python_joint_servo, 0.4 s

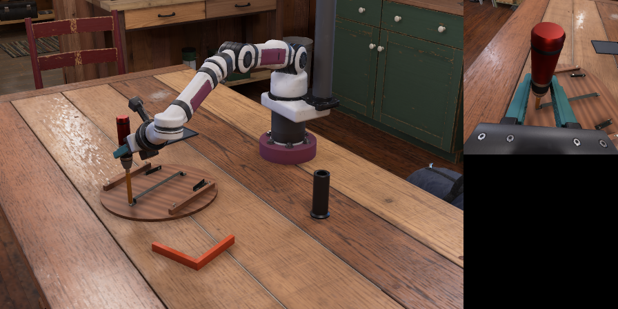R joints -28 70 42 -91 114 -98, 526 62 915, 13 -84 -53, -99 -15 -1, 30. Camera 964 1347 1509, -45 -79 -41, -86 50 -2
arm.servo_j([-0.493, 1.225, 0.740, -1.589, 1.996, -1.708])
arm.gripper.move(0.030)

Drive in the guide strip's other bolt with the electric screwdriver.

arm.servo_j([-0.495, 1.231, 0.734, -1.590, 1.996, -1.706])
arm.gripper.move(0.000)
